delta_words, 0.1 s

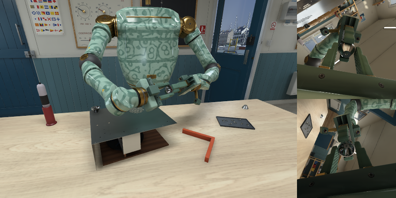R 76 161 532, 81 0 58, -37 -77 52, 35. L 89 162 540, -81 0 -58, 44 -64 -63, 35. Base. Camera 364, 0 35 94, 100 1 0

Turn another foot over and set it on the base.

R right 0 tipaway 0 close 6 L right 0 tipaway 0 open 17 B500500500
